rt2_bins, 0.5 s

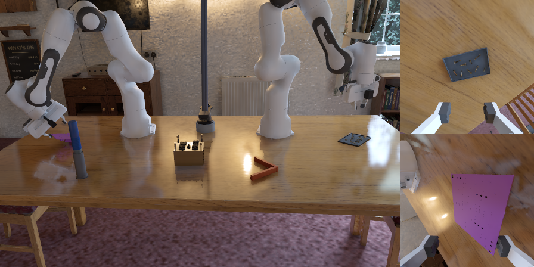R 218 -711 84, -40 41 -82, 57 -59 -57, 80. L 144 719 166, 0 0 -100, -59 81 0, 46. Camera 1678 177 585, -93 -12 -34, -11 99 -4

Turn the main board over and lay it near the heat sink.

0 122 134 139 128 128 128 0 128 128 128 128 128 128 109
